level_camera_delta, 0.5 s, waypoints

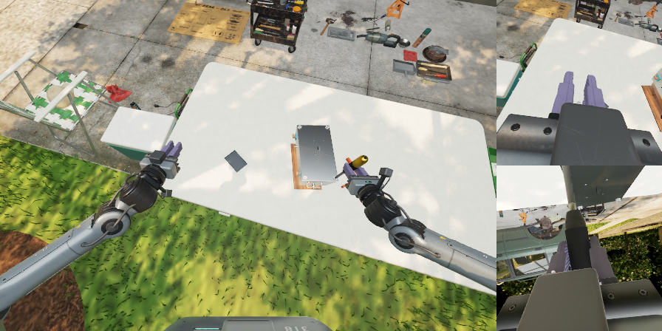R 389 666 251, 2 52 85, -100 -1 2, 30. L -247 570 291, 17 42 89, 98 0 -18, 18. Base. Head 0 69. Camera 1758, 0 93 36, 100 0 0

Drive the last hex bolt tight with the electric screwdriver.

R500506502499500499470 L500501500 B500500500 E500500
